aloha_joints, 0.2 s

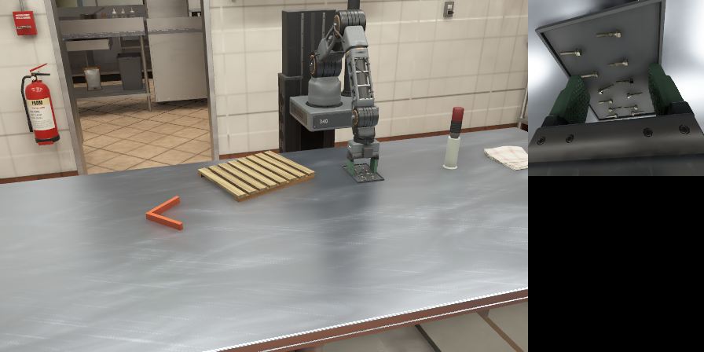R joints 4 49 102 0 29 0, 516 -32 15, 2 0 -100, 8 100 0, 72. Torso joints 496. Base. Camera 1879 -716 638, -89 22 -40, 25 97 -2
[0.069, 0.852, 1.778, -0.003, 0.502, 0.007, 0.76, 0.496, 0.000, 0.000, 0.000]

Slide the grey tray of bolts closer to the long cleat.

[0.073, 0.851, 1.795, -0.002, 0.497, 0.015, 0.86, 0.496, 0.000, 0.000, 0.000]
